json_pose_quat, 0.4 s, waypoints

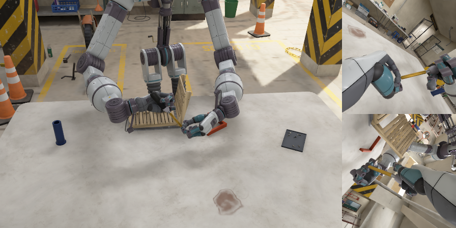R 647 -270 248, 73 66 17, -67 74 5, 0, tips 85 117 98, 31 59 101, 7 49 87. L 641 -239 102, -50 -82 -29, -87 49 12, 0, tips 23 -50 133, 28 -65 136, 9 -55 84. Base. Camera 1711 -815 966, -75 37 -54, 44 90 0
{"right": {"position": [0.647, -0.270, 0.248], "rotation": [0.709, -0.215, 0.606, 0.290], "gripper": 0.000, "thumb": [0.085, 0.117, 0.098], "index": [0.031, 0.059, 0.101], "middle": [0.007, 0.049, 0.087]}, "left": {"position": [0.641, -0.239, 0.102], "rotation": [0.538, 0.434, -0.674, 0.261], "gripper": 0.000, "thumb": [0.023, -0.050, 0.133], "index": [0.028, -0.065, 0.136], "middle": [0.009, -0.055, 0.084]}, "base": [0.000, 0.000, 0.000]}

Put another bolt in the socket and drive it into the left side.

{"right": {"rotation": [0.709, -0.216, 0.606, 0.288], "thumb": [0.083, 0.118, 0.098], "index": [0.032, 0.058, 0.097], "middle": [0.007, 0.051, 0.081]}, "left": {"position": [0.642, -0.237, 0.105], "rotation": [0.460, 0.465, -0.723, 0.224], "thumb": [0.025, -0.053, 0.132], "index": [0.029, -0.061, 0.134], "middle": [0.009, -0.055, 0.083]}}
